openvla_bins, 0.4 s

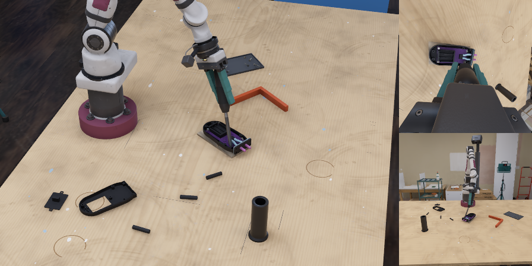R 70 -92 1809, 33 87 37, 65 7 -76, 32. Camera 1160, -1 -80 -60

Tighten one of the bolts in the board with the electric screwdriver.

128 124 120 140 125 131 2
